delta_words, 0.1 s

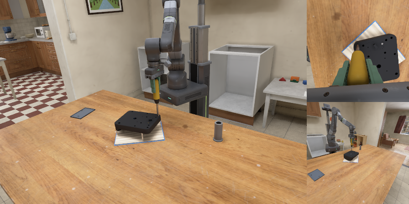R -17 390 1062, 0 100 0, -56 0 -83, 33. Base. Camera 630, -3 40 92, 100 8 0

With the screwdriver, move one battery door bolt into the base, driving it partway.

R up 1 tipaway 0 close 10
